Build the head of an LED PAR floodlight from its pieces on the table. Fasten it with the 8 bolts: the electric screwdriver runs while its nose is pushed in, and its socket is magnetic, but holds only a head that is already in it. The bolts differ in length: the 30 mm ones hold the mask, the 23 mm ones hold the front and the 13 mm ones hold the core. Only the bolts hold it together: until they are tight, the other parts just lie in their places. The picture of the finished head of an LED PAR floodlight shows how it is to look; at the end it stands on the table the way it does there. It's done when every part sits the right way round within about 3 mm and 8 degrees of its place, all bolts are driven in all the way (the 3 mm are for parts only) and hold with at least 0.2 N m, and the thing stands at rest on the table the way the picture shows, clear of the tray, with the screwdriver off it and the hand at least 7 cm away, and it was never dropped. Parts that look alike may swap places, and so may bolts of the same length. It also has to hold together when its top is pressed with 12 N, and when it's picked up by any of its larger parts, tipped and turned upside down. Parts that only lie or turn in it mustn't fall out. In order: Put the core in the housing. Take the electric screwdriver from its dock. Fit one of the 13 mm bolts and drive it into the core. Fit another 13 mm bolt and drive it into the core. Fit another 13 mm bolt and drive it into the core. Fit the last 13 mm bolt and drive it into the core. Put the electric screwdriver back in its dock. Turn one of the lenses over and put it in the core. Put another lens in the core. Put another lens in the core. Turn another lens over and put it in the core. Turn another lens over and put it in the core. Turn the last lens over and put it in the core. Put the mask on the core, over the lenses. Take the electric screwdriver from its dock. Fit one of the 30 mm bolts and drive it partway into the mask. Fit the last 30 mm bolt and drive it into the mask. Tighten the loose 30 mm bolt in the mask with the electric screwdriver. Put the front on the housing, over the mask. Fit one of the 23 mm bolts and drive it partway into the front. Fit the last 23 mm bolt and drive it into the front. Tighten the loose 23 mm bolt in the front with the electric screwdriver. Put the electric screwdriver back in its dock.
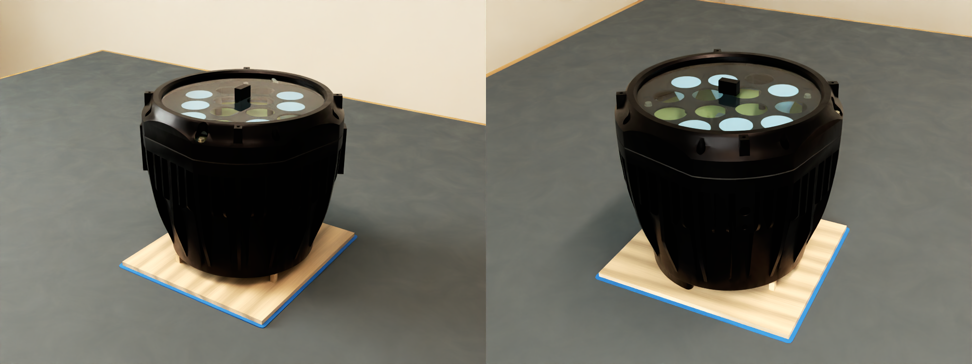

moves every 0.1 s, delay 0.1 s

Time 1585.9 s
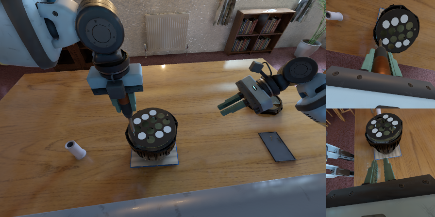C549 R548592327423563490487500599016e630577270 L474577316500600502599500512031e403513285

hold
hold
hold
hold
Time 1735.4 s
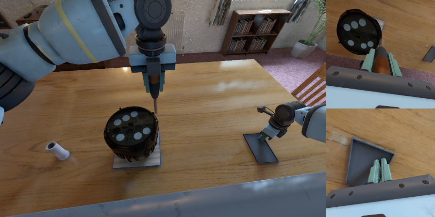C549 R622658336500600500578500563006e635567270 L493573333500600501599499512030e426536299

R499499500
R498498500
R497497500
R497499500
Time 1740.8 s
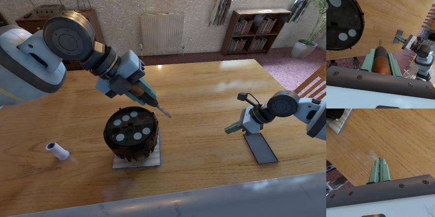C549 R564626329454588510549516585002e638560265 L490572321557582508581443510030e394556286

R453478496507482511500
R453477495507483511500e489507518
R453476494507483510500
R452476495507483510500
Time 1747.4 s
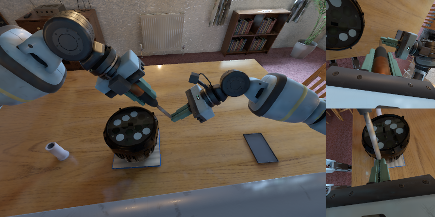C549 R507599324424565490487500599002e616571291 L490572321557582508581443510030e394556286

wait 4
R499499499
R498498499
R497495500
R495492500
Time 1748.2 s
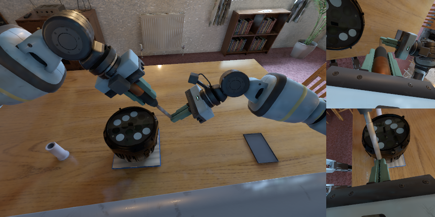C549 R507598323425565490487500599002e616571291 L490572321557582508581443510030e394556286

R494492500
R494493500
R495494500
hold
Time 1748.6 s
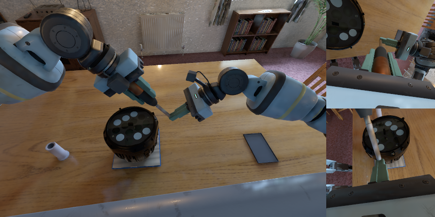C549 R506597324425566490488500599000e615570293 L489571321556582508581443510030e394555286

hold
hold
R498497499
R500500500
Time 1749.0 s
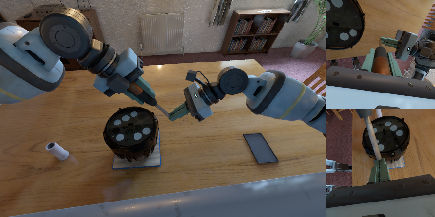C549 R506597324425566490488500599002e614570293 L489571321556582508582443510030e394555286

R501501500
R501500499
hold
hold
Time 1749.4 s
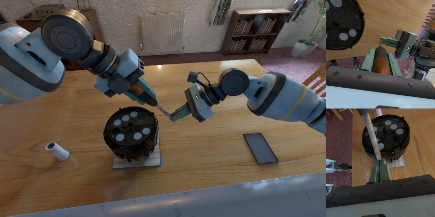C549 R507598324425565490487500599002e615571292 L489571321556582508581443510030e394556286

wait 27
R499498500
R500499501
R501500501
R503501501
R505502501
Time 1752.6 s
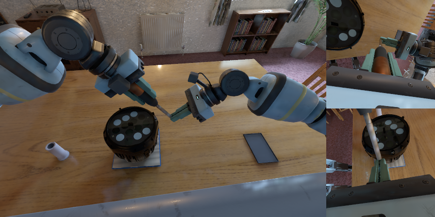C549 R507598324425565490487500599002e616571292 L490572321557582508581443510030e394556286

R507502501
R507501501
R506501501
R504501501
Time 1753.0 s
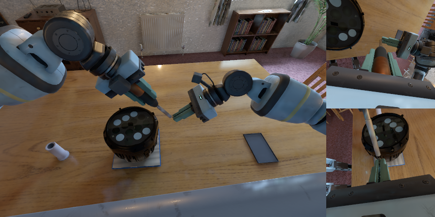C549 R510599324424565490487500599002e617571290 L490572321557582508581443510030e394556286

hold
hold
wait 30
R501499500
hold
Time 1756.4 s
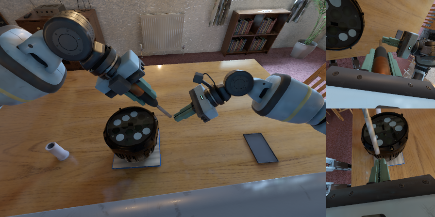C549 R510599324424565490487500599002e618571290 L490572321557582508581443510030e394556286

R502499500
hold
R502500500
hold
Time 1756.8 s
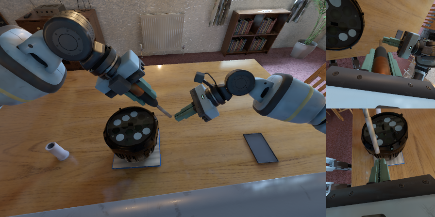C549 R511599325424565490487500599002e618571289 L490572321557582508581443510030e394556286

R501500500
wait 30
R501500500
R502501500
R502501500
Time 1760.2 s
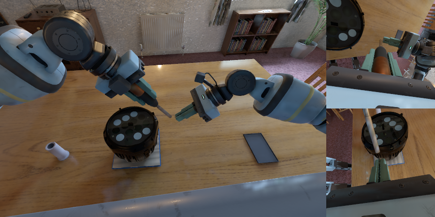C549 R512599325424565490487500599002e619571289 L490572321557582508581443510030e394556286

R502501500
R503500500
R502500500
hold
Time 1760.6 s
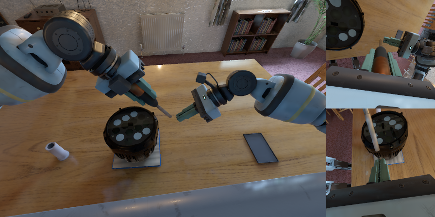C549 R513599325424565490487500599002e619571288 L490572321557582508581443510030e394556286

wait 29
R501500500
R502500500
R503500500
R503500500
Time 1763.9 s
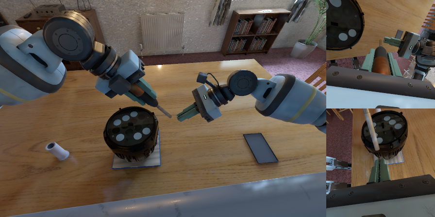C549 R513599325424565490487500599002e620571288 L490572321557582508581443510030e394556286

R502500500
R501500500
R501500500
hold
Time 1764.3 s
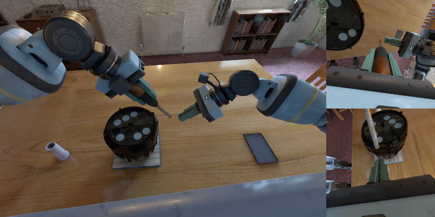C549 R514599325424565490487500599002e620571288 L490572321557582508581443510030e394556286

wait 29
R501500500
R502500501
R502500501e502496500
R502500500
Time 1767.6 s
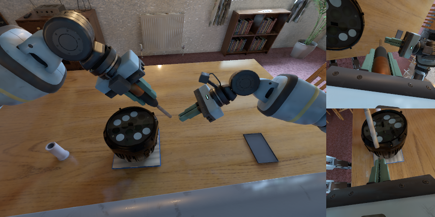C549 R515599325424565490487500599002e620571287 L490572321557582508581443510030e394556286

R502500500
hold
R501500500
hold
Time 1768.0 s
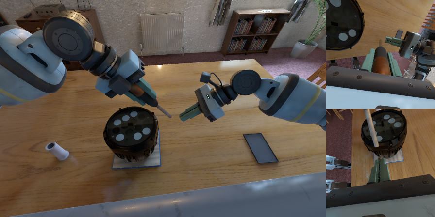C549 R515599325424565490487500599002e621569287 L490572321557582508581443510030e394556286

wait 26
R501500500
R503500500
R503500500
R502500500
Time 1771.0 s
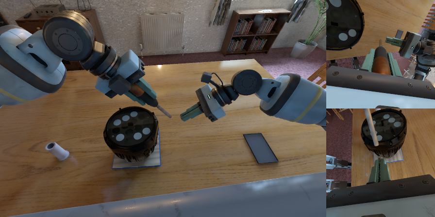C549 R516599325424565490487500599002e621569287 L490572321557582508581443510030e394556286

R502501500
hold
hold
R500500500
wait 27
R501500500
hold
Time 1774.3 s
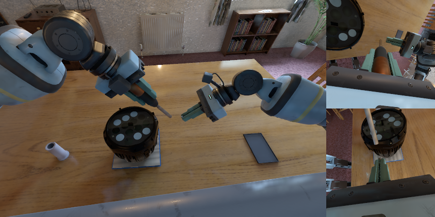C549 R517599325424565490487500599002e622569286 L490572321557582508581443510030e394556286

R501500500
R502500499
R502500499
R502501500
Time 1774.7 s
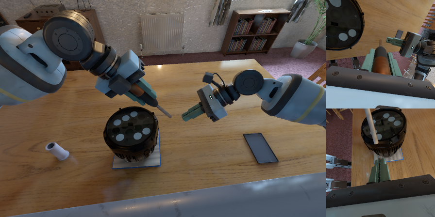C549 R518599325424565490487500599002e622569286 L490572321557582508581443510030e394556286

hold
R501500500
hold
hold
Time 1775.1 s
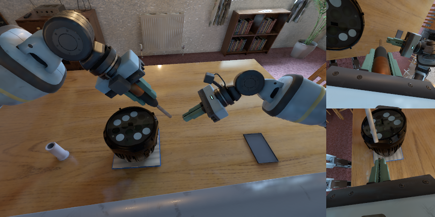C549 R518599325424565490487500599002e623569285 L490572321557582508581443510030e394556286

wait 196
R499500500
R497500499500500501500
R494500499500500502500
R492500498500499503500
R490500499500500503500
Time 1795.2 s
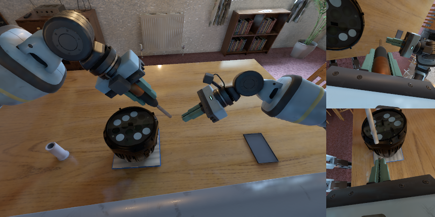C549 R517600325424564490487500599002e622570286 L490572321557582508581443510030e394556286

R488500498500500504500
R490500498
R494500499500500502500
R497500500
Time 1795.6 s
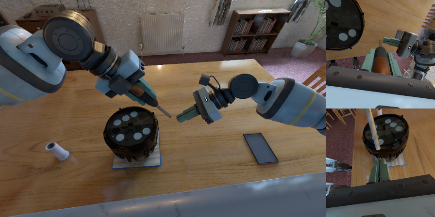C549 R512600324421560490487500599002e620572287 L490572321557582508581443510030e394556286

hold
hold
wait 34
R498500500
R494500499
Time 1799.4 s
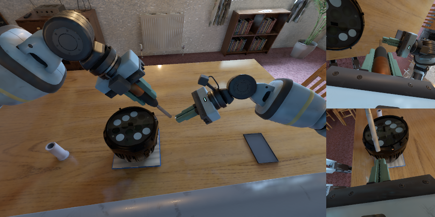C549 R512600324420559490487499599002e620572287 L490572321557582508581443510030e394556286

R492500499
R493499499
R494497500
R495496499
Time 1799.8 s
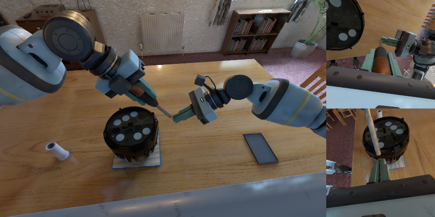C549 R509599324420559490487499599002e618573288 L490572321557582508581443510030e394556286

R497497499
R497498500
hold
R499499499
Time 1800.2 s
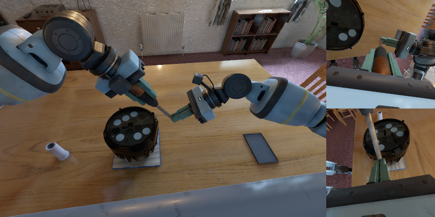C549 R507598324420559490487499599002e617573289 L490572321557582508581443510030e394556286

R501499499
R501498499
hold
R499499501
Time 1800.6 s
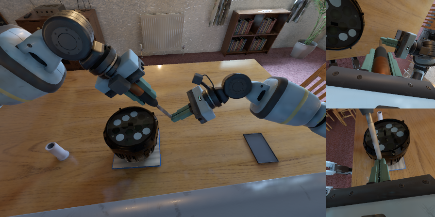C549 R507598323420559490487499599002e617573289 L490572321557582508581443510030e394556286

hold
R499500501
R499500500500500501500
hold
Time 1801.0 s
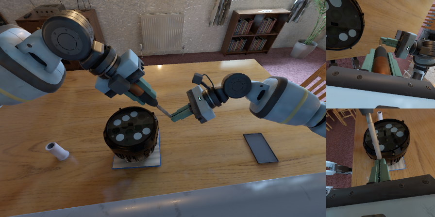C549 R507598324420559490487499599002e617573289 L490572321557582508581443510030e394556286

hold
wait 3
R499499499
R497497499
R496495499
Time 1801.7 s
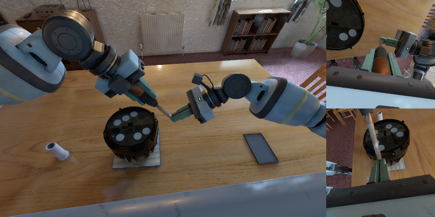C549 R507598324420559490487499599002e617573289 L490572321556582508581443510030e394556286

R495493499
R495492499
R495493499
R496494499
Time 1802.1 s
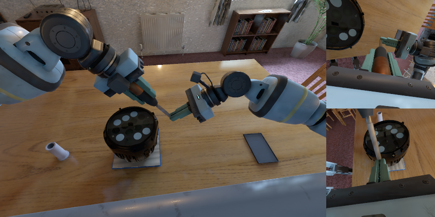C549 R506597324421560490487499599002e616572290 L489571321557582508581443510030e394555286

hold
R497496499
hold
R499498500
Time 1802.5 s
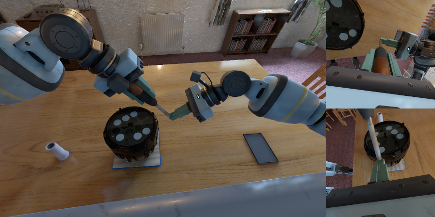C549 R506596323421560490487500599000e616572291 L489571321557582508581443511030e394556286

R501502499
R501503499
R501502500
R500501501
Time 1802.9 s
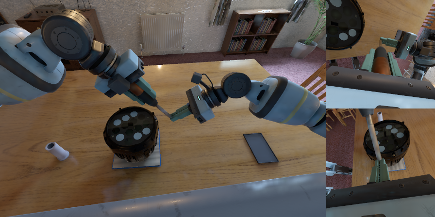C549 R506597323420559490487499599001e617573290 L490572321557582508581443510030e394556286

hold
hold
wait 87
R500500500500500500515
R500500500500500500514
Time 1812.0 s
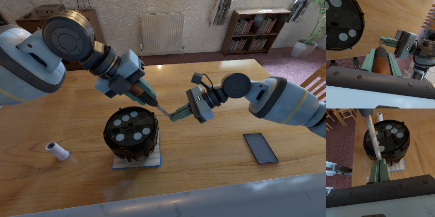C549 R506598324420559490487499599002e617573290 L490572321557582508581443510030e394556286

hold
hold
hold
R502500500
R504498500
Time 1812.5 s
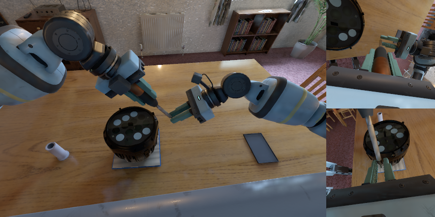C549 R506598324420559490487499599016e617573290 L490572321557582508581443510030e394556286

R508496501e506494497 L496499500500500501500
R512494502 L490499499500500503500
R518493502 L480499498499500507500
R524493501 L471500498498500511500
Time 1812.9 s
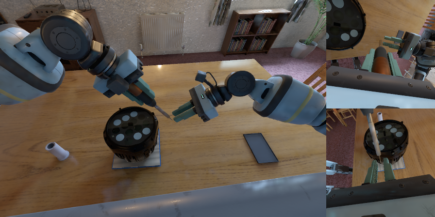C549 R510596324420559490487499599016e619571288 L488572321555583508583445510030e393555286

R530493502 L462499499498500515500
R534495504 L455500498498500519500e489478494
R535497506 L450500498498500521500
R533499505 L448499498497500521500
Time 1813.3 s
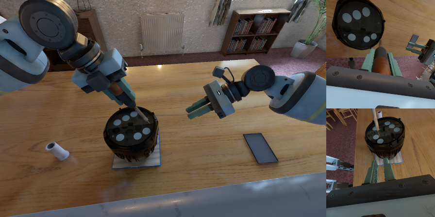C549 R522593325420559490487499599016e626568282 L472572320535593505593464512030e389548284

R525500504 L452500498497500518500
R516501503 L459503499498500516500e490482490
R509501501 L469505499499500512500e491480491
L479503499499500508500e493485493
